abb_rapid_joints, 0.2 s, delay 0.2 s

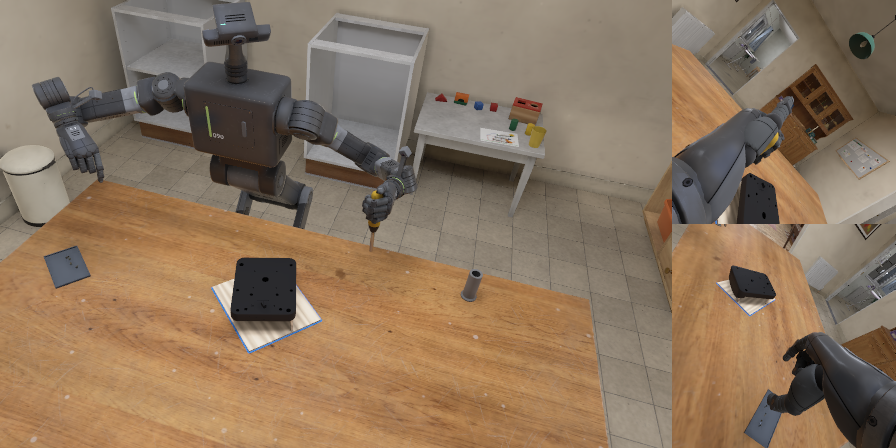R joints 55 65 -20 118 102 -91 -13, 379 -272 294, 0 1 -100, 50 86 0, 38, tips 15 10 124, 15 83 125, 6 43 74, -10 40 66, -21 39 60. L joints -40 31 68 122 133 -45 26, 289 444 331, 58 -81 8, -81 -58 -9, 0, tips 66 -95 80, 22 -48 83, 5 -43 80, -11 -41 78, -29 -49 77. Torso joints 264. Base. Camera 1317 626 1126, -75 -17 -65, -27 96 7
T_ROB_R: MoveAbsJ [55.0,65.5,-19.7,118.0,101.8,-91.2,-12.8], vmax, fine, tool0;
T_ROB_R: g_MoveTo 38.4;
T_ROB_R: Set_thumb [15.0,10.1,124.0];
T_ROB_R: Set_index [15.3,83.5,125.5];
T_ROB_R: Set_middle [6.4,43.5,73.8];
T_ROB_R: Set_ring [-9.6,39.9,66.3];
T_ROB_R: Set_little [-21.4,38.7,59.7];
T_ROB_L: MoveAbsJ [-39.5,31.0,67.7,122.2,133.0,-45.1,25.9], vmax, fine, tool0;
T_ROB_L: g_MoveTo 0.0;
T_ROB_L: Set_thumb [66.2,-94.8,79.5];
T_ROB_L: Set_index [21.7,-47.9,83.1];
T_ROB_L: Set_middle [4.7,-43.0,80.0];
T_ROB_L: Set_ring [-11.3,-40.9,77.7];
T_ROB_L: Set_little [-28.9,-49.3,77.1];
Set_torso [263.7];
Set_base [0.0,0.0,0.0];

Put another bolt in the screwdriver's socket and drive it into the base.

T_ROB_R: MoveAbsJ [54.7,65.8,-19.5,117.9,101.9,-91.1,-13.2], vmax, fine, tool0;
T_ROB_R: g_MoveTo 38.7;
T_ROB_R: Set_thumb [14.3,9.8,124.0];
T_ROB_R: Set_index [15.4,83.5,125.5];
T_ROB_R: Set_middle [6.5,43.5,73.5];
T_ROB_R: Set_ring [-9.6,40.3,65.8];
T_ROB_R: Set_little [-21.3,38.6,59.7];
T_ROB_L: MoveAbsJ [-39.9,31.3,68.0,122.6,132.7,-44.9,26.2], vmax, fine, tool0;
T_ROB_L: g_MoveTo 0.5;
T_ROB_L: Set_thumb [64.7,-94.9,80.0];
T_ROB_L: Set_index [21.9,-47.6,79.6];
T_ROB_L: Set_middle [4.8,-42.6,75.3];
T_ROB_L: Set_ring [-11.4,-40.8,74.2];
T_ROB_L: Set_little [-28.9,-48.6,75.5];
Set_base [-0.2,1.4,0.0];
